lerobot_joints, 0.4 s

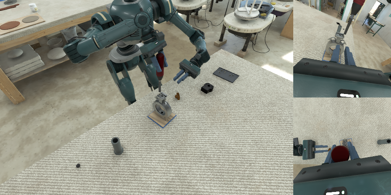R joints 105 48 -79 110 -96 89 -128, 499 -181 347, 48 8 -87, 16 -99 0, 35. L joints 50 26 -54 89 -69 49 -51, 490 -61 194, 2 -97 -26, -99 -5 12, 16. Torso joints 357. Base. Camera 973 -618 836, -56 40 -73, 63 78 -5
{"right_j1.pos": 105.1, "right_j2.pos": 48.5, "right_j3.pos": -78.8, "right_j4.pos": 110.1, "right_j5.pos": -96.3, "right_j6.pos": 89.5, "right_j7.pos": -127.8, "right_grip.pos": 32, "left_j1.pos": 49.7, "left_j2.pos": 25.7, "left_j3.pos": -54.2, "left_j4.pos": 89.2, "left_j5.pos": -69.4, "left_j6.pos": 48.8, "left_j7.pos": -51.0, "left_grip.pos": 15, "t1.pos": 357.3, "forward.pos": 0.0, "left.pos": 0.0, "turn_left.pos": 0.0}

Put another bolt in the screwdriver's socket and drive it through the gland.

{"right_j1.pos": 109.5, "right_j2.pos": 38.5, "right_j3.pos": -77.2, "right_j4.pos": 103.7, "right_j5.pos": -94.1, "right_j6.pos": 93.9, "right_j7.pos": -124.1, "right_grip.pos": 0, "left_j1.pos": 55.2, "left_j2.pos": 33.8, "left_j3.pos": -58.7, "left_j4.pos": 89.2, "left_j5.pos": -68.4, "left_j6.pos": 54.4, "left_j7.pos": -25.3, "left_grip.pos": 18, "t1.pos": 357.7, "forward.pos": 0.0, "left.pos": -0.1, "turn_left.pos": 0.0}
